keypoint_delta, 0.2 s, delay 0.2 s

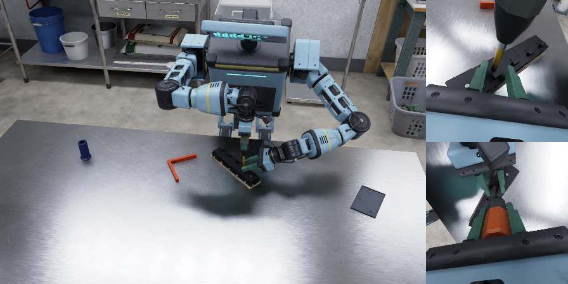R 126 960 1228, 1 100 -1, -14 -1 -99, 33. L 135 1080 1231, -86 50 12, 13 0 99, 33. Base. Camera 1133, 0 61 79, 100 0 0

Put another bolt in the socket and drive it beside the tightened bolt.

R499497499495500469504500534 L500500500 B500500500
